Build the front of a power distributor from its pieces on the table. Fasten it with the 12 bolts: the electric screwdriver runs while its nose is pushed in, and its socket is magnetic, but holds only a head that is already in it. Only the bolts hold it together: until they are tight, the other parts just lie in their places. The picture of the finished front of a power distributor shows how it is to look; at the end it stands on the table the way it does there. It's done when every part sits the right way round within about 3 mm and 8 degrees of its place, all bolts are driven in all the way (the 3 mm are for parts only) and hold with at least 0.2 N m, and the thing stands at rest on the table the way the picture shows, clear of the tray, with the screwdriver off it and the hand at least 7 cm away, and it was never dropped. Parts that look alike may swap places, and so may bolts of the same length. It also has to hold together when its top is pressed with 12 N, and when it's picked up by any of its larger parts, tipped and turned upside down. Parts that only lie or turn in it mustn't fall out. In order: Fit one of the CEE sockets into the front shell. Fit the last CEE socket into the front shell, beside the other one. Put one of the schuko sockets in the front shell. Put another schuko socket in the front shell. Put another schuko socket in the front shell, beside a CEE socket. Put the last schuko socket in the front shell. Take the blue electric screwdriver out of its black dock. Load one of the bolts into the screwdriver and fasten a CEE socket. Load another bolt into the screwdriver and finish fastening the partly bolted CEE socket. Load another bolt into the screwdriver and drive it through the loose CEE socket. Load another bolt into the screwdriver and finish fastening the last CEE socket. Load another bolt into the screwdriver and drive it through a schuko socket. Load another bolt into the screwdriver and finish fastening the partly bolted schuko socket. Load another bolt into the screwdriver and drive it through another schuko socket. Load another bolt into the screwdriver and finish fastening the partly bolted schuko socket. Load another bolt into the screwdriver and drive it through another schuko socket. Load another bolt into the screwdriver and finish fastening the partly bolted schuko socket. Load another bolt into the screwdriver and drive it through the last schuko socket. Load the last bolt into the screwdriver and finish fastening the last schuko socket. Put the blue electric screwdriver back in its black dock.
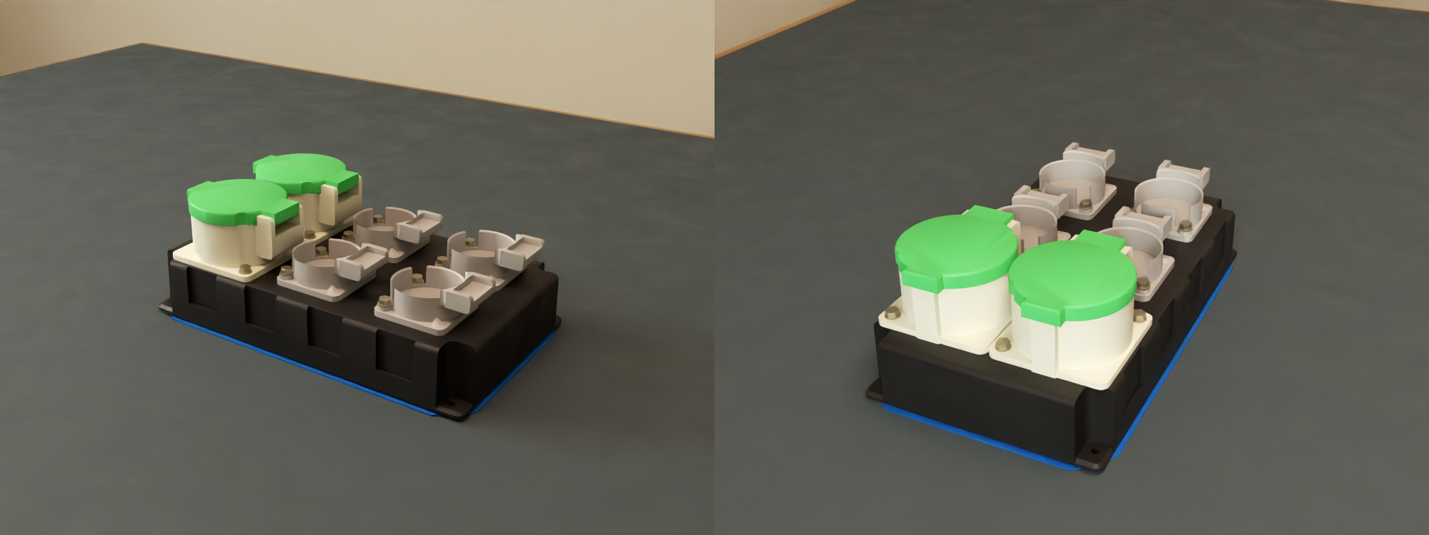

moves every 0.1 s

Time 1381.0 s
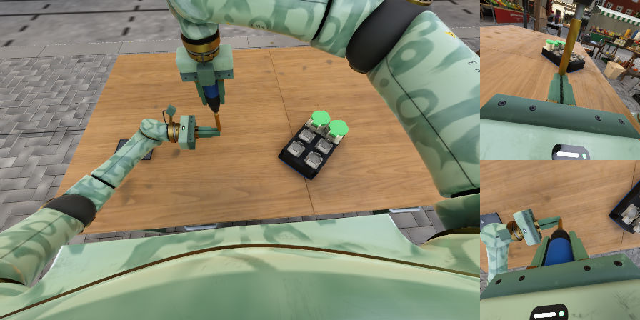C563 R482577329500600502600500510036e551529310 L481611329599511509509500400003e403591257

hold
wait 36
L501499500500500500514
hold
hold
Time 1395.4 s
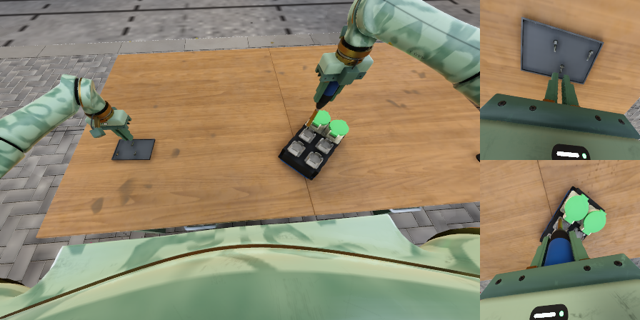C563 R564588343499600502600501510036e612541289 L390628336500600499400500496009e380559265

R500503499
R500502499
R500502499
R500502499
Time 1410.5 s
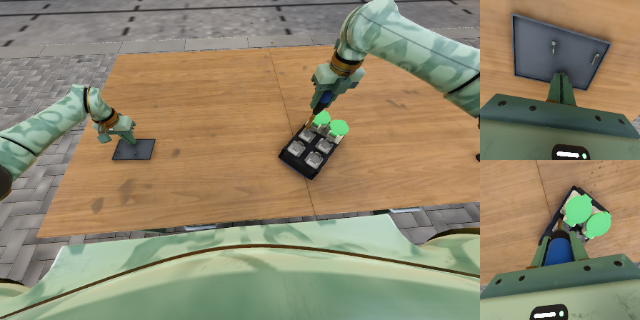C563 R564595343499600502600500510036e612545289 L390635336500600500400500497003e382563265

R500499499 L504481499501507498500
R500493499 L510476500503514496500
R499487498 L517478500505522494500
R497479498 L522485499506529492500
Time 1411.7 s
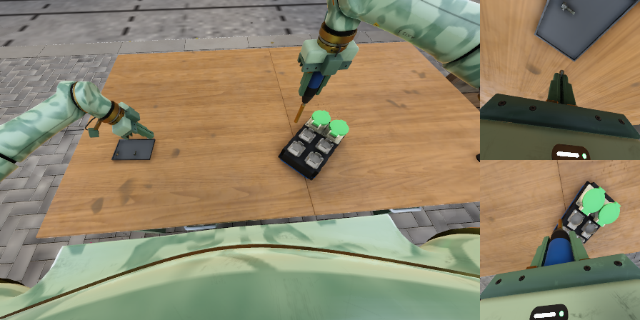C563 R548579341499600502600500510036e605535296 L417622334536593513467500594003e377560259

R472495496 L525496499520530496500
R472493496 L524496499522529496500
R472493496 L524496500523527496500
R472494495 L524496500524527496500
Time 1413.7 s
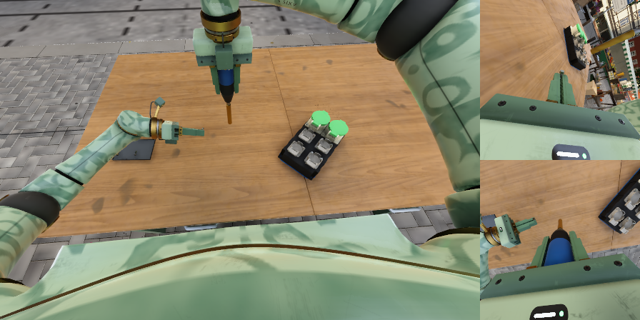C563 R491570332499600501600501510036e560524310 L466615330593535514535435433003e390582256

R477499496 L525494496535511494500
R481502496 L525493498535510494500
R486503497 L524494499533510494500
R491503498 L522495498532509494500
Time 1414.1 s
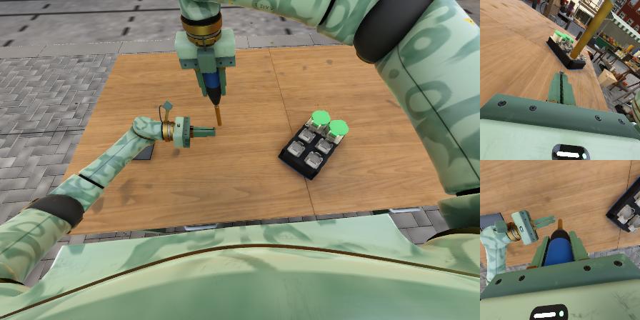C563 R482571330499600501600501510036e552525310 L478612330598517512515479403003e398589256

R495502498 L517496497525507495500
R499502499 L511497497517505497500
R500500499 L506498498509503498500
L502499499504501499500
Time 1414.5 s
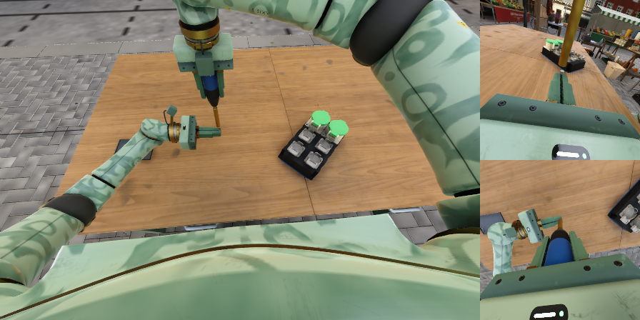C563 R481573330499600501600501510036e551526310 L482611330599511509509500400003e403591257

hold
hold
hold
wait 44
R501501499
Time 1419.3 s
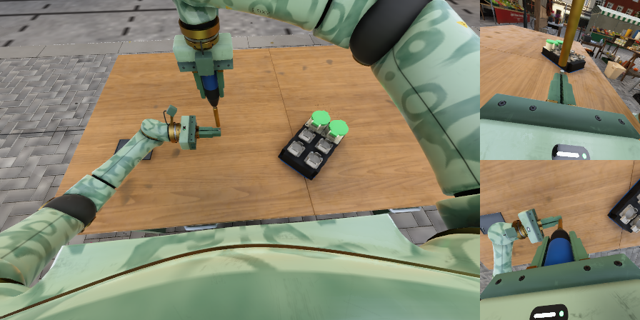C563 R481572330499600501600501510036e551526310 L482611330599511509509501400003e403591257

R501505497
R502507497
R502506497
R502506498
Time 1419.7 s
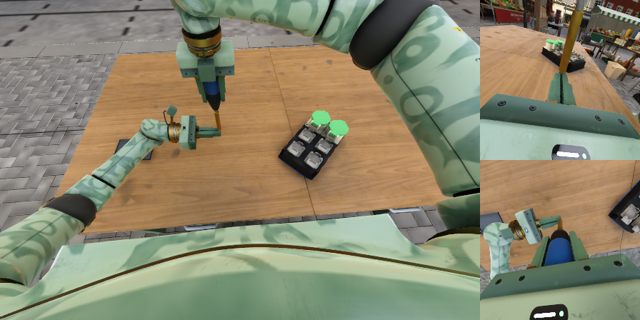C563 R482575329499600502600501510036e552527310 L482611330599511509509501400003e403591257

R502506498
R502505499
R501506499
R501506499
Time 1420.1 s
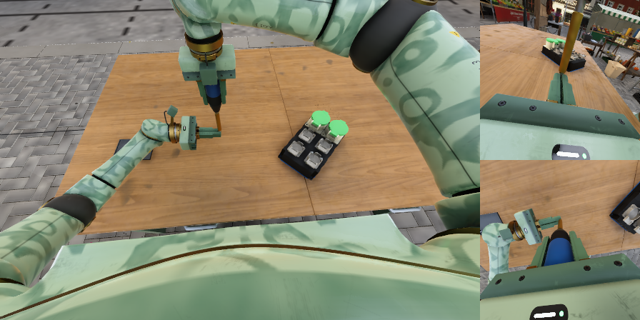C563 R482577329498600502599502510036e552529311 L482612329599512509509500400002e403591257

R500506499 L500496500
R501506499
R500504499
hold
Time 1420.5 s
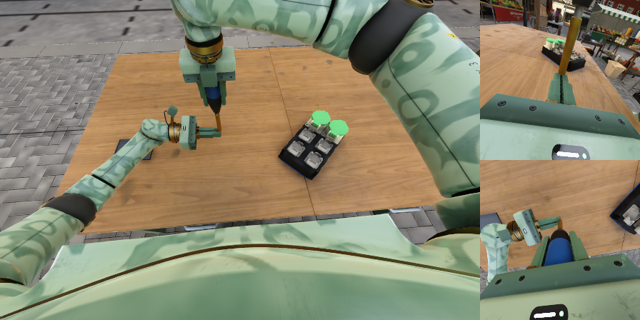C563 R482578329498600502599502510036e552529311 L482612330599512509509500400003e403591257

hold
hold
hold
hold
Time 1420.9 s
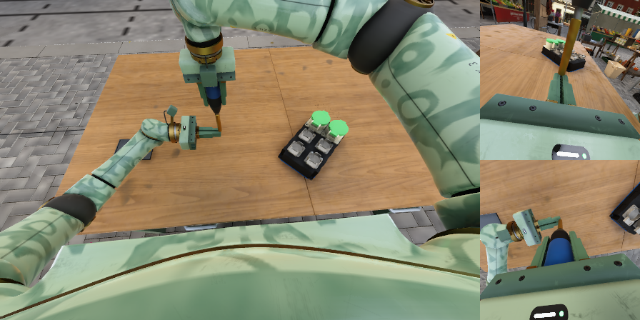C563 R482578329499600502599501510036e552529310 L482612330599511509509500400003e403591257

hold
R500500498
R500498499
R500498499
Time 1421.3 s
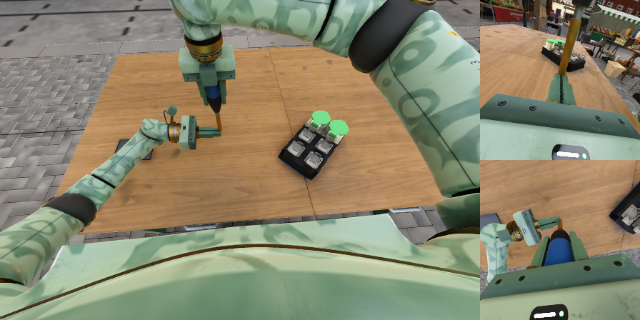C563 R482578329499600502600501510036e552529310 L482612330599511509509500400003e403591257

hold
hold
hold
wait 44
L501499500500500500514
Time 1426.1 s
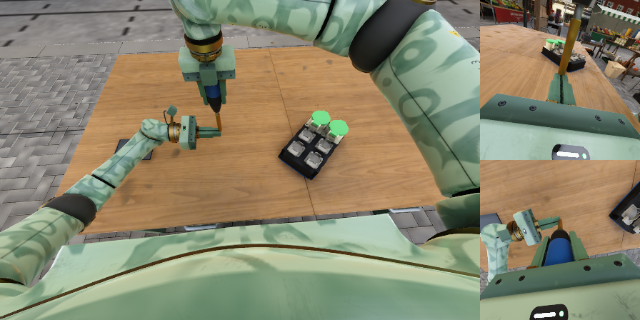C563 R483577329499600502600501510036e552529310 L482612330599511509509500400003e403591257

hold
R500499499 L500500499
hold
hold
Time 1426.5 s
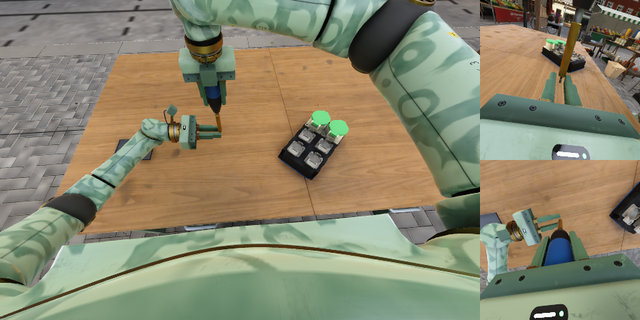C563 R482578329499600501600501510036e552529310 L482611330599511509509500400017e403591257

hold
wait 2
R501496499 L498499499
R503492499 L492498498501500500500
R510487500 L482498497503501502500
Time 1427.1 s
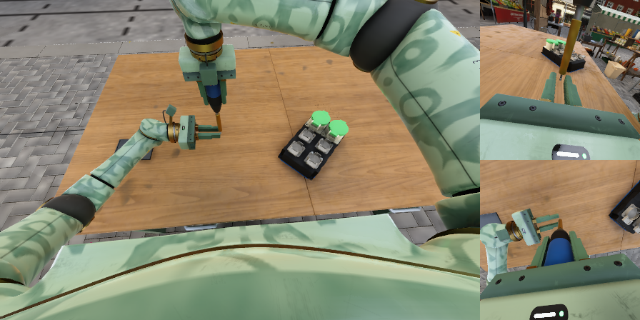C563 R483577329499600501600501510036e553528310 L480611329599511509509501400017e402591257

R521485502 L471499497506502507500
R534489504e532497501 L462501497511504513500
R544496505 L457505496516506519500
R550502505 L456509495519509523500
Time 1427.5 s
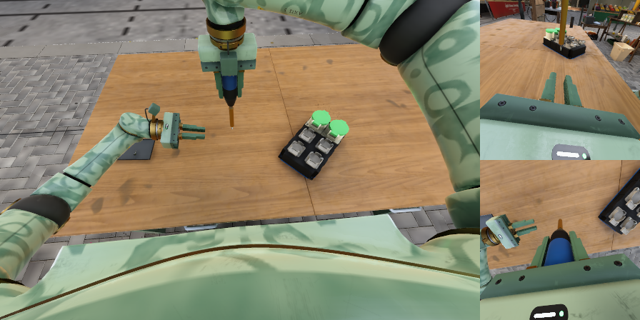C563 R496572330498600502600501510036e565526310 L466611328596527507502517401017e392584255

R551503503 L455510496520512524500
R551505502 L454511496519515525500
R552505503e545510487 L453510498519517526500
R552505504 L453509499518518526493
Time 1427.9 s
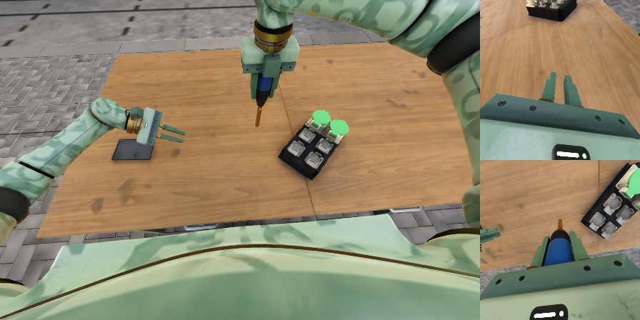C563 R517575332498600502599502510036e584529307 L446616327581558501473539412017e382572256

R551504503 L452508499516519525500
R551504502 L452509498515520525500
R552503503 L452509498515521525500
R553502503 L452509498514522525500
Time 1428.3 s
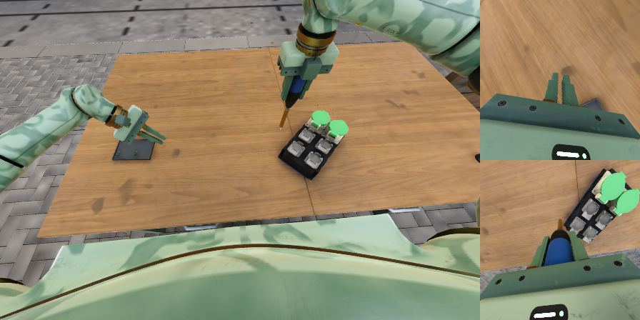C563 R538577334498600502599502510036e601532299 L426619327555583498436541435009e377562258

R553501503e534507475 L451508498512523525500
R551501503 L453507497510523525500
R551503504 L454508497508524525500
R547506504501500499500 L458510498505523523500
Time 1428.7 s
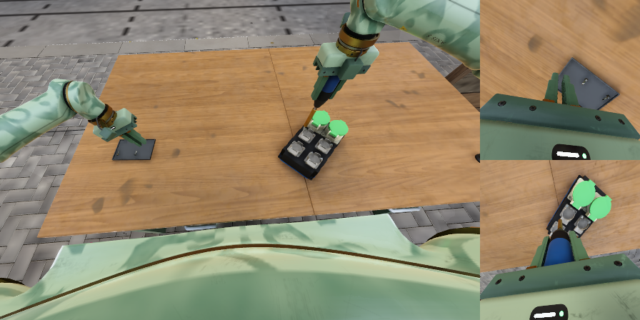C563 R560579336498600501599502510036e614535288 L407623326522598499408520467009e374555258

R537511503 L465513499503519519500e497479509
R525514502 L474514499502514514500e498475511
R514512501 L484512499501508508500
R505507500 L494508499
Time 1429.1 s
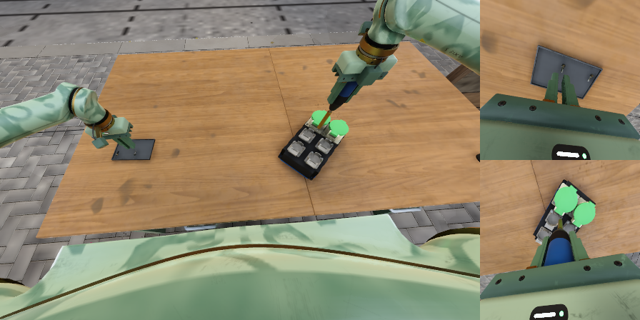C563 R571584337499600502599501510036e620537282 L395627326501600499401501488009e373547260

L498505498500501501500
hold
hold
hold
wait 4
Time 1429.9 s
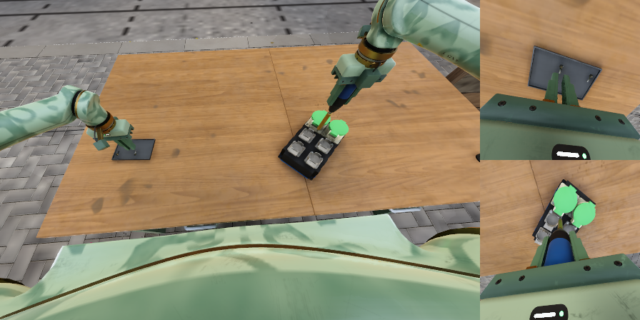C563 R572585337499600502599501510036e620538282 L395629326500600499401500489009e373548260

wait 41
R500501499
R500505499
R500508499
R500508500
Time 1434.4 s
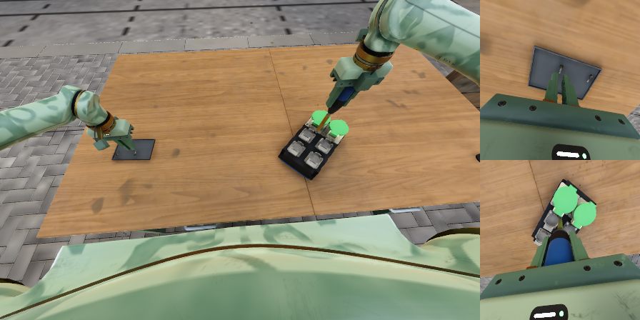C563 R572587337499600502599501510036e620539282 L395629326500600499401500489009e373548260

R500507500
R499504499
R499503499
R500503499
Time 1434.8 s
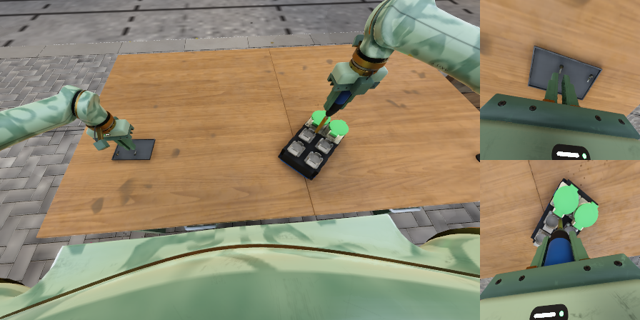C563 R571590337499600502599501510036e620540282 L395629326500600499401500489009e373548260

R500503499
R500503499
hold
hold
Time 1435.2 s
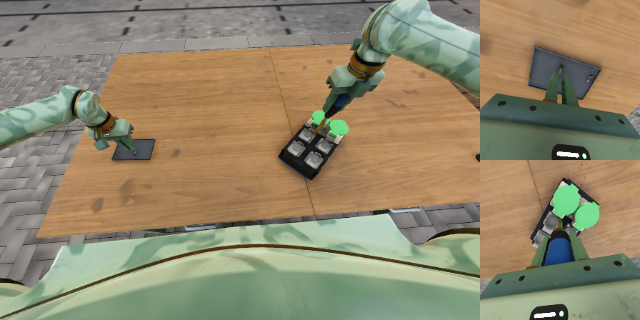C563 R571592337499600502599501510036e620541282 L395629326500600499401500489009e373548260

hold
hold
hold
hold
hold
hold
hold
hold
hold
R500499499
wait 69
R500501499
R500504499
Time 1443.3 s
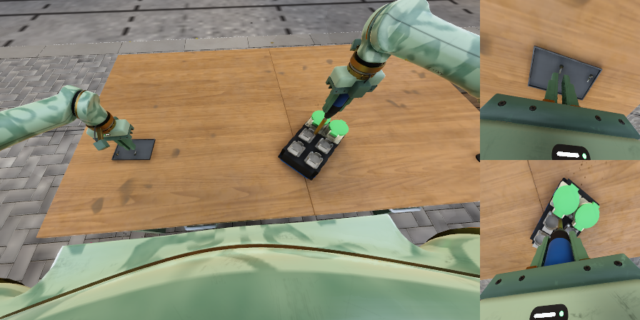C563 R572592337499600502599501510036e620541282 L395629326500600499401500489009e373548260

R500506499
R500507499
R500506500499500501500
hold
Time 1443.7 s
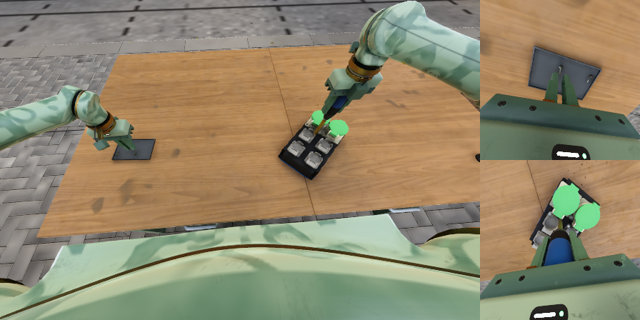C563 R572594337499600503600501510036e620542282 L395629326500600499401500489009e373548261

R500504499
hold
hold
R500505499
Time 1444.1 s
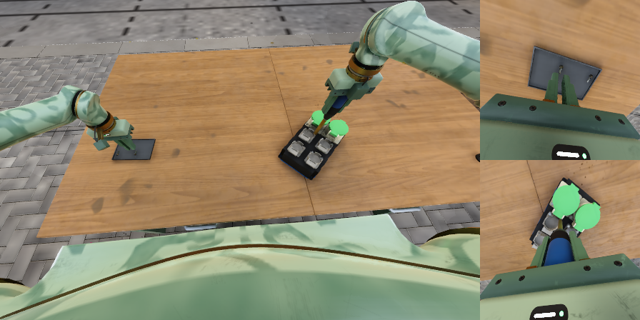C563 R572594337499600503600501510036e620542282 L395629326500600499401500489009e373548261

hold
hold
hold
hold
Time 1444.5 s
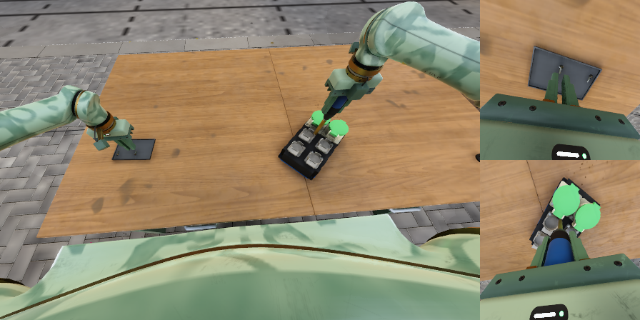C563 R572594337499600503600501510036e620542282 L395629326500600499401500489009e373548261

R500505499
hold
hold
hold
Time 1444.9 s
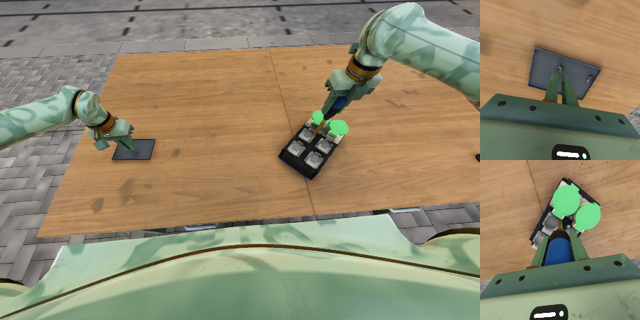C563 R572594337499600503600501510036e620542282 L395629326500600499401500489009e373548261

hold
R500505499
hold
hold
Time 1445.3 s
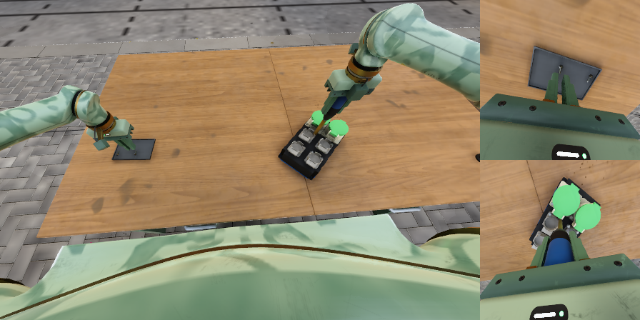C563 R572594337499600503599501510036e620542282 L395629326500600499401500489009e373548261

hold
R500505499
hold
hold
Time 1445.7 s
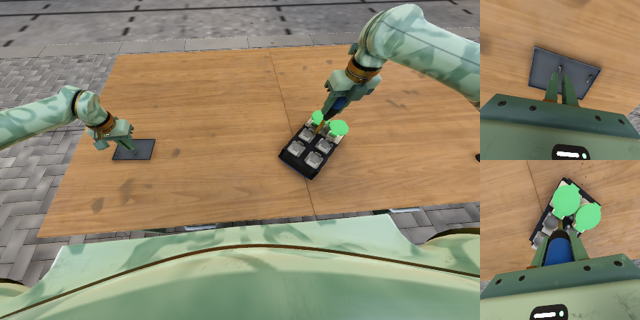C563 R572595337499600503599501510036e620542282 L395629326500600499401500489009e373548261

hold
R500505499
L501501500
L501503500500499501500
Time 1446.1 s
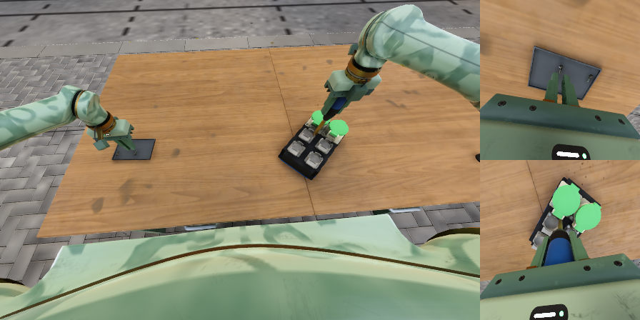C563 R572595337498600503599501510036e620542282 L395629326500600499401500489009e373548261

R500505499 L501507500
L500512500500499500500
R500505499 L500514500500499500500
L500512500
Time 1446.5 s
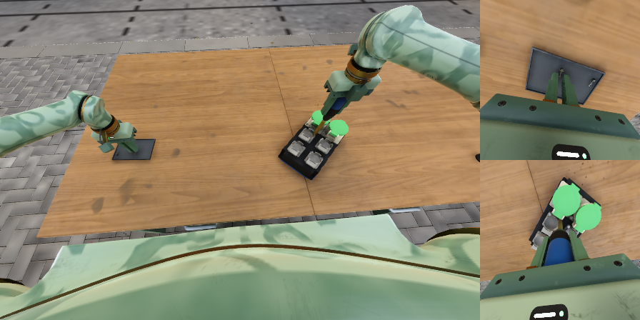C563 R572595337499600503599501511036e620543282 L395634326500600499401500488009e375550262

R500505499 L501507501
L500505500
L499505500
hold
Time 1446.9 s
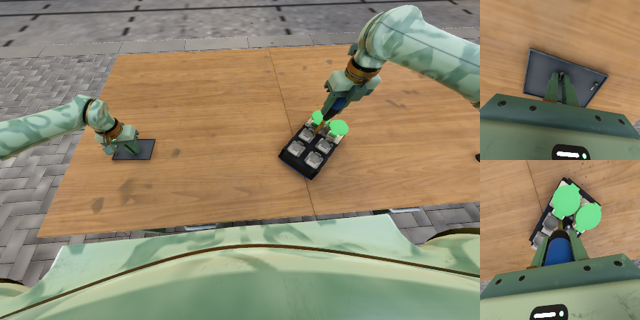C563 R572595337499600503599501510036e620543282 L395636326499600499401499487009e375552262

hold
R500506499 L501500501500500500491
hold
L500501500
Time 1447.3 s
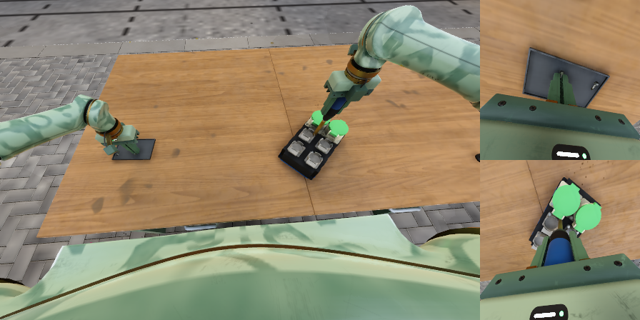C563 R572595337499600503599501510036e620543282 L395636326500600499401499487003e375552262

hold
hold
hold
hold
hold
R500505499
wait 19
R500504499 L500500500
R500499499 L501495500
R499490499 L503489501500499499500
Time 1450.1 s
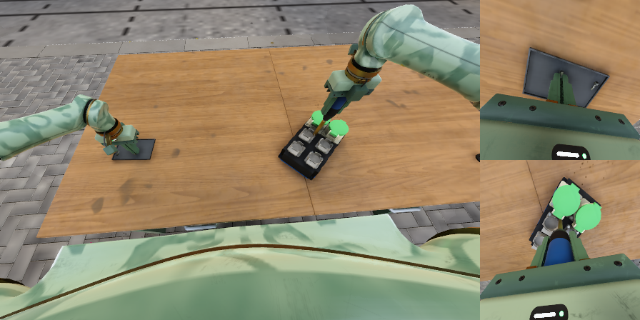C563 R572595337498600503599501510036e620542282 L395636326500600499401499488003e375551262

R494477498 L509481501500495496500
R487464498 L517475500499491492500
R472464497 L528476500498486486500
R460474497 L539482500496481481500
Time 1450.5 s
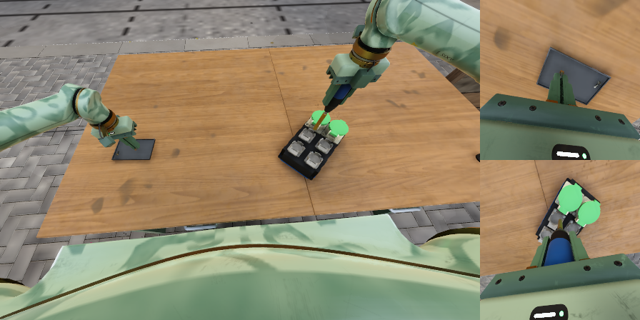C563 R566583336498600502600502510036e617537285 L402627327511599499404510475003e373549261

R451484497 L547488502494479478500
R447488496 L550491502493478477500
R447489495 L551492502491478476500
R448488495 L552491501489478476500
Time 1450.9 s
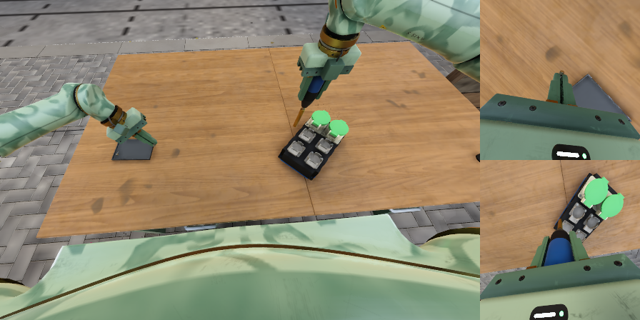C563 R545578335499600502600501510036e606533296 L422623327542591497424534445003e375553261

R448489496500500500500 L551490501487479476500
R446490496e459492522 L551490500486480475500
R446491495 L550491500485481475500
R446492494 L550491502485482476500
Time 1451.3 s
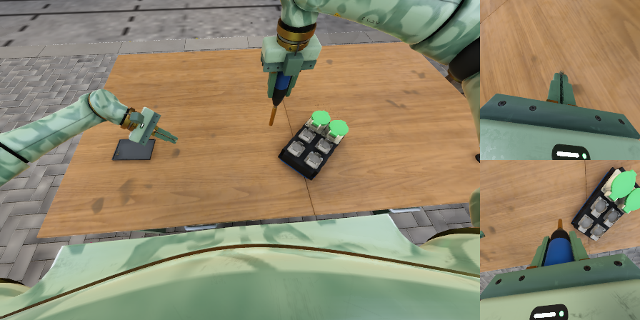C563 R523574333499600501600501510036e589529305 L442619328571570498457541420003e379562262

R445492494 L550490502483483476500e514523501
R446492496 L548490503482484475500
R445492496 L548489503481485475500
R446491495e450495505 L548488502481487475500
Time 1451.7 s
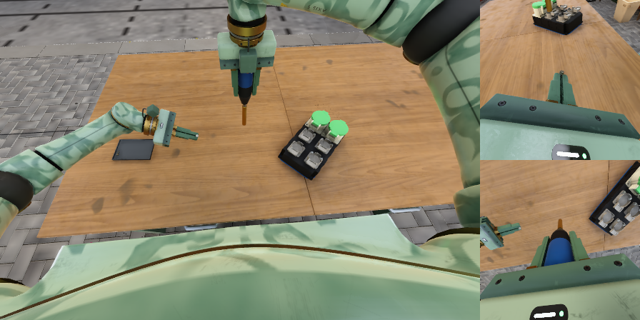C563 R500572331500600501600500510036e568525310 L463616329591542501489527404003e386572263

R452495495 L545487502482489477500
R461500496 L539489502483491479500
R475503498 L530491501487493484500
R489504499 L519495500492496490500
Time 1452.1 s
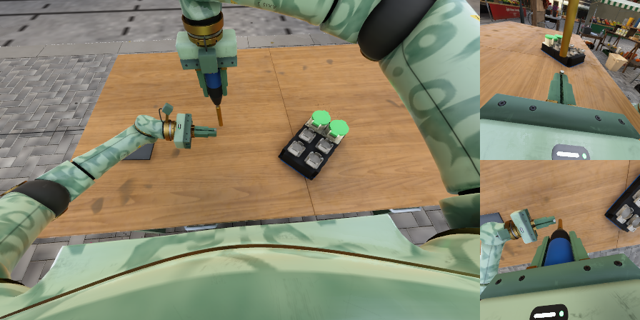C563 R483571329499600502600500510036e552524310 L479611329599515507507504400003e395582262

R497503500 L509498499496498495500
hold
L501500499
hold
